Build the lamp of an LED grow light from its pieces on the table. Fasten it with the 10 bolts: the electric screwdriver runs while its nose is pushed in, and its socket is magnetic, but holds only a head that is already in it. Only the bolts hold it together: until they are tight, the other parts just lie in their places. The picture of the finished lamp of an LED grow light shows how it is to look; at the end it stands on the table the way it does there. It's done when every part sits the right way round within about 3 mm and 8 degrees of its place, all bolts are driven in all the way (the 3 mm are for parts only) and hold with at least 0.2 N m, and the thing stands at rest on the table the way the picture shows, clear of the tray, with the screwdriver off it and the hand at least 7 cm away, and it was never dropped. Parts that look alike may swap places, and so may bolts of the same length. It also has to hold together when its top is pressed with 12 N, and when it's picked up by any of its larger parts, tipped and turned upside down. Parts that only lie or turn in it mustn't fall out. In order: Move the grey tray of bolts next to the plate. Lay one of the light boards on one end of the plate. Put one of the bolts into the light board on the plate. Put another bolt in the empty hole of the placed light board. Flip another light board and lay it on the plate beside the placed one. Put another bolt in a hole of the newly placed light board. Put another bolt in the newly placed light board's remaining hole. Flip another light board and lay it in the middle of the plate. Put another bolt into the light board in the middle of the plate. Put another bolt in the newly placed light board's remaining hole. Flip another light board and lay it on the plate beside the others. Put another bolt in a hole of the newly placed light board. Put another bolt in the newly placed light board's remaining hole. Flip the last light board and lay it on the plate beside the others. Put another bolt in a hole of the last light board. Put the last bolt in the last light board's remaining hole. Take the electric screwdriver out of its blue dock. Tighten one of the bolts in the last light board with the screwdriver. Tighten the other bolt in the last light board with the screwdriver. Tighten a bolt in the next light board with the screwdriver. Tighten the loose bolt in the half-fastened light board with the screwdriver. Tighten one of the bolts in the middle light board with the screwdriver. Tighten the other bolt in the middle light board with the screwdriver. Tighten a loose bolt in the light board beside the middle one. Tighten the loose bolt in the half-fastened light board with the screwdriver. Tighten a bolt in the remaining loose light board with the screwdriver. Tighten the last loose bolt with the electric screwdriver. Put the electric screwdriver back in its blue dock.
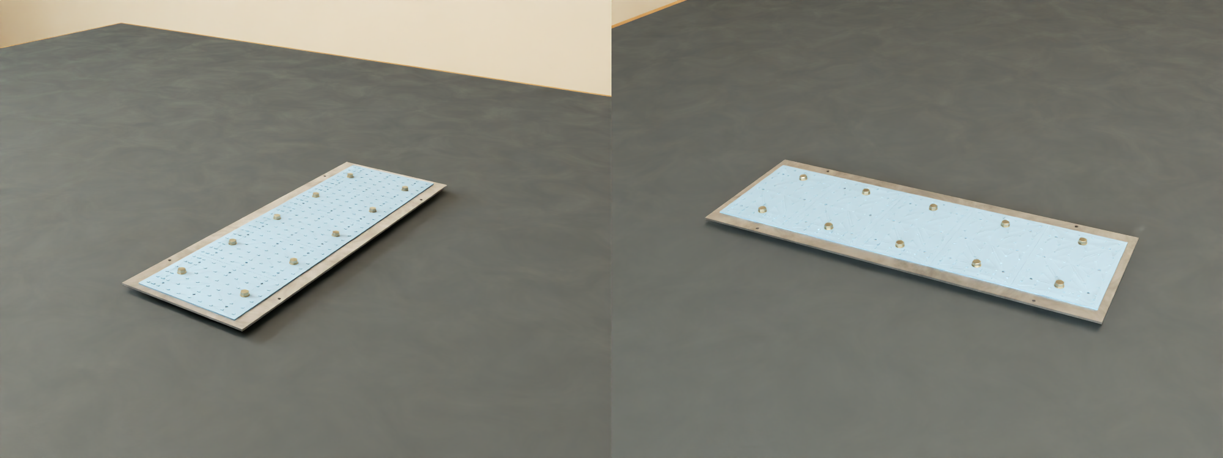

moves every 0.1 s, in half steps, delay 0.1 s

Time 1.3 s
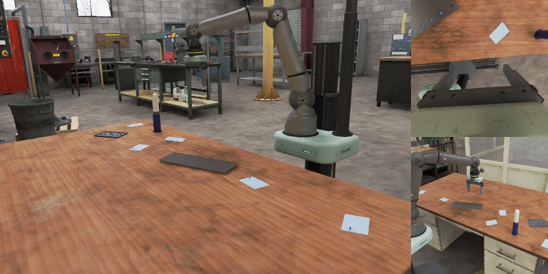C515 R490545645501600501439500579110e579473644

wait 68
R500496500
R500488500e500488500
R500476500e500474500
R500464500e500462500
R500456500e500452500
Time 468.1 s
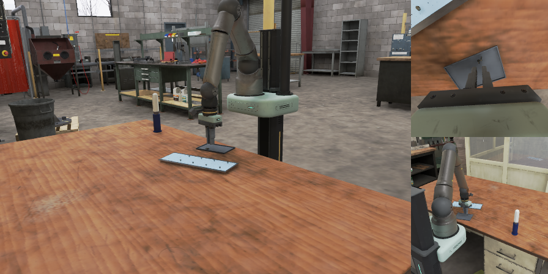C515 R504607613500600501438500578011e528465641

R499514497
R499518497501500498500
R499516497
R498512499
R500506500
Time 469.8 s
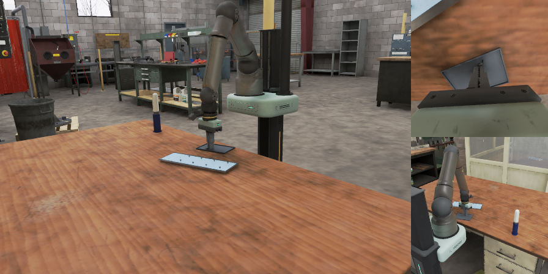C515 R504611613501600501438500578002e526468638

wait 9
R500498500
R498496499
R501494503500502500500
R504492506500508500500
R509492510500514500500
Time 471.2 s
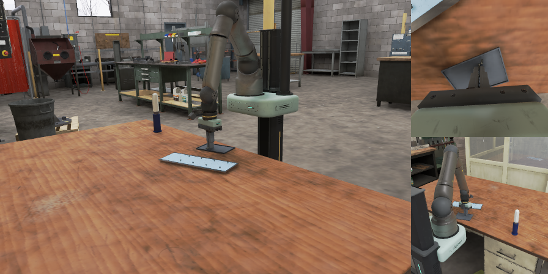C515 R504610613501600501440500580002e527467639

R513494514500522500500
R514496517500526500500
R514502519500526500500
R509506515500520500500
R506508507500510500500
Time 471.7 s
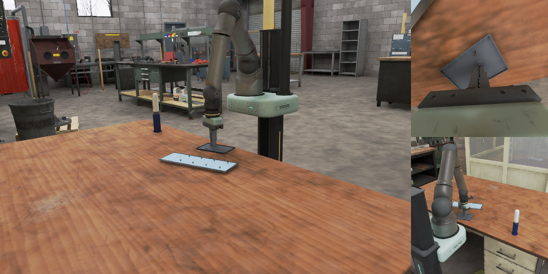C515 R507610618501600501458500591002e529465640

R504508502500504500500
R503508499
hold
R500502500
R500502500
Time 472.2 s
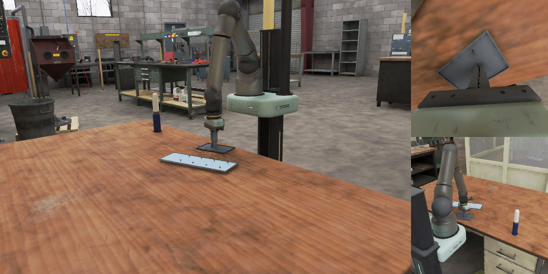C515 R508612618501600501460500592002e528466639

hold
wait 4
R500500500500500500509
hold
hold
hold
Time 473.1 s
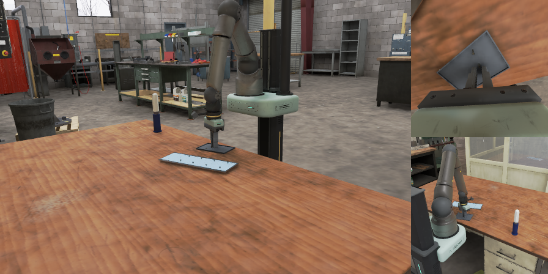C515 R508612618501600501460500592011e528467639

R500498500
R500494500
R500486500
R500472500
R502464501
R501466503
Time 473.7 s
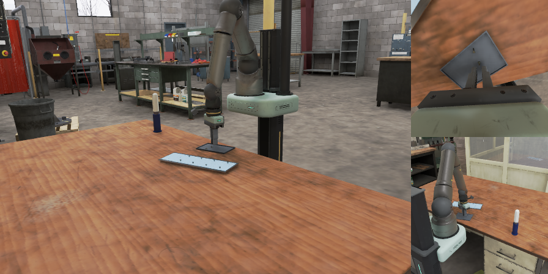C515 R508606618501600500460500592011e531462642

R499476502
R500488500
R501496498
hold
hold
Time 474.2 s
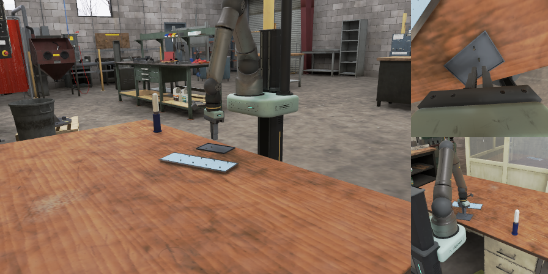C515 R508603618501600501460500592011e533460643

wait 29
R500500500500500500505
R500494500
R500486500501500498497
R500480500505500489500
R500478500509500480500
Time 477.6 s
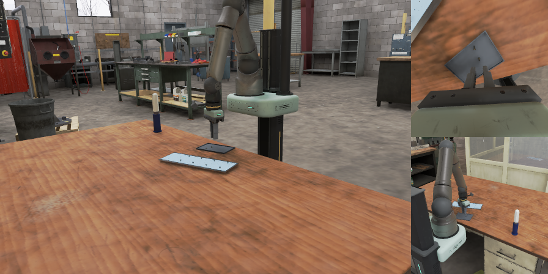C515 R508600618503600501460500592013e533459645

R502482501513500469500
R504486502517500460500
R502492501521500450500e444546483
R503496499524498445500
R499500497524498443500
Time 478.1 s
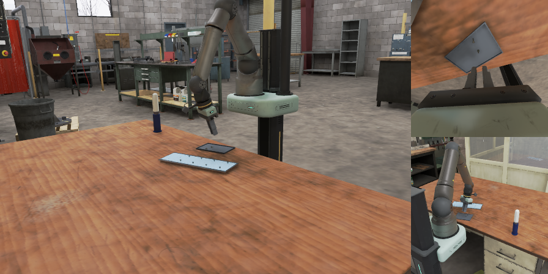C515 R509596618539591517460500592013e520468642

R494502498524500443500
R492504499524498445500
R490506498524496445500
R488512497521498450500
R489520495517498461500
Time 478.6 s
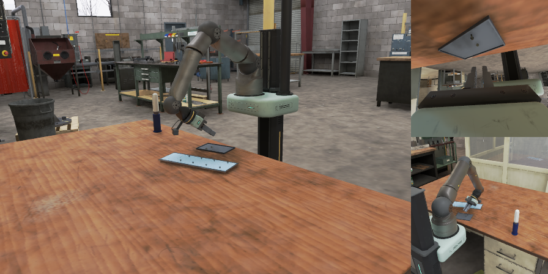C515 R507596617577553536458500591013e501497637

R495524496512498472500
R499530497507500483500
R500532500503500493500
R499530502
R500522500
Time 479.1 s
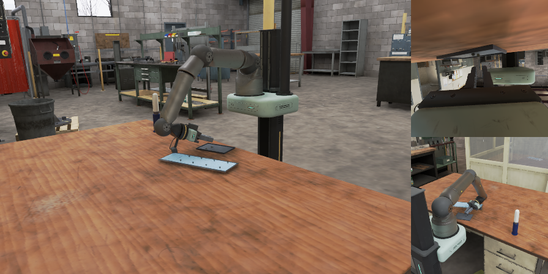C515 R506603617585535540457501590013e496514636

R499514497
R501508498
hold
hold
hold
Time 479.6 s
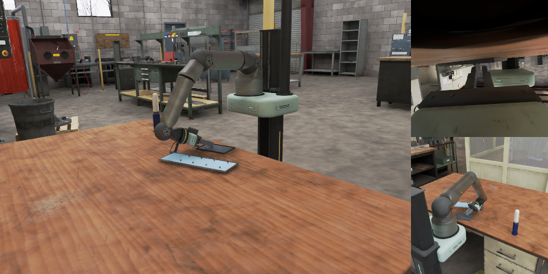C515 R506606617585535540457501590013e496516636

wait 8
R500504500
R500506500498504499500
R500508500
R500510500500504500500
R500510500
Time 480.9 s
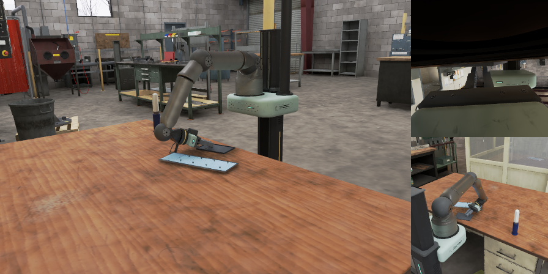C515 R506608617586535538459501591013e495517636

R499506502
hold
hold
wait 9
R500500500500500500497
hold
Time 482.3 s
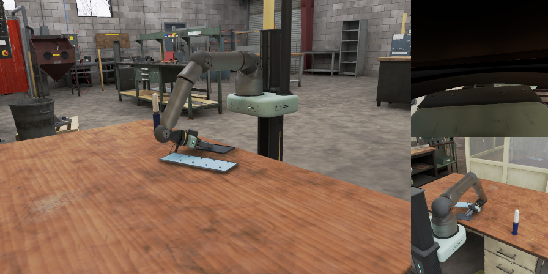C515 R506609617586535537460501592011e495518636

R500500500500500500497
hold
R500500500500500500497
hold
hold
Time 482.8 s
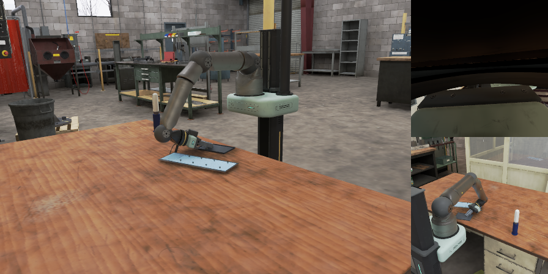C515 R506609617586535537460501592004e495518636

R500500500500500500508
hold
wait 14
R500498500500500500504
hold
R500490500
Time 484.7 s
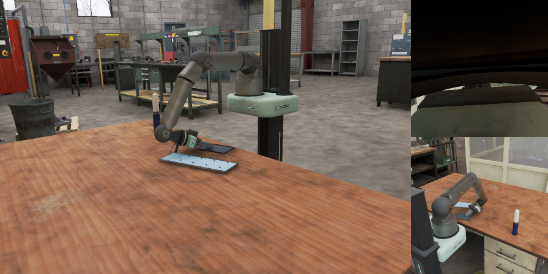C515 R506608617586535537460501592005e495518636

R500480500
R499472497498500504500
R495464496498498506500
R488460493492496514500
R481466488487492525500
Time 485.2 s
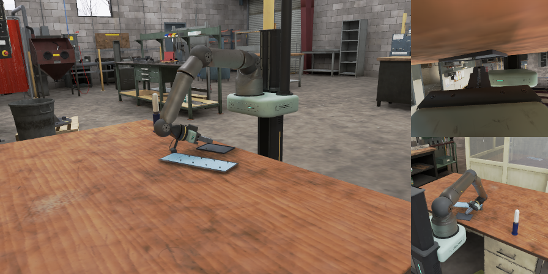C515 R505601616584539537459501591005e497507637

R474476485482486536500
R467490481477482544500
R460496481473478547500
R459498480470470544500
R457496477471460538500
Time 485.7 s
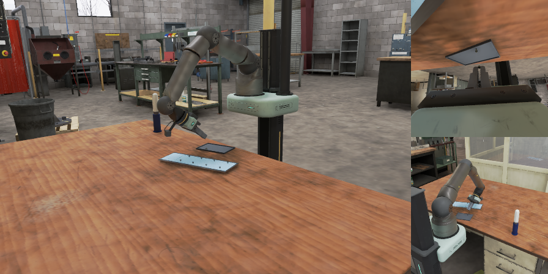C515 R496597612556574537444502582005e508487637

R456496477474454530500e542462494
R457496477477448523500
R462498477477442518500
R466500477477440512500
R470502478479440508500
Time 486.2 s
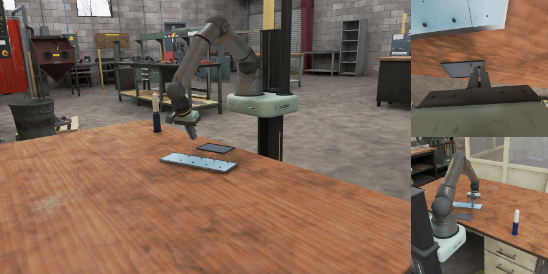C515 R484597605519592533411502545005e515479636

R474502480481440505500
R476500481481438503500
R475500483482438501500
R477502483484438502500
R479502482485438500500
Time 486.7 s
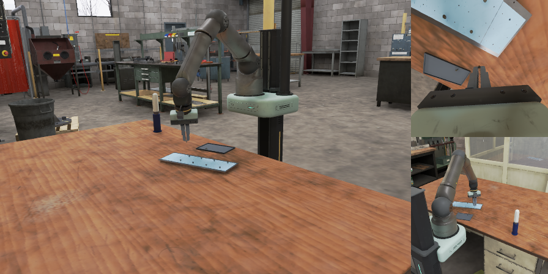C515 R477597600500598521401503486005e513475641

R482502481486438496500
R483502484488438493500
R484504487491438492500
R486504487492436492500
R487504486493436491500
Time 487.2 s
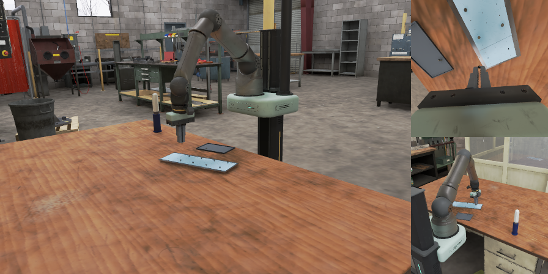C515 R472598596497600508428503431005e504475647

R488504486491436490500
R487506490491436490500
R486504492493440491500
R491506492495446491500
R492510492494456493500
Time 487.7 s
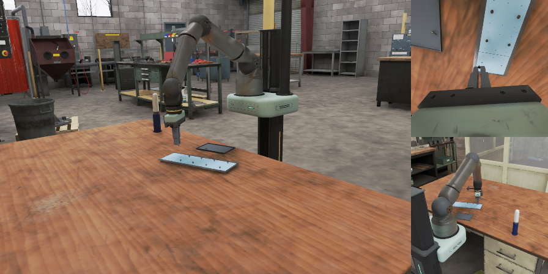C515 R468600592504600501480502402005e493481654

R493518495495468496500
R495524496497480497500
R499526497
R498520499
R500514500
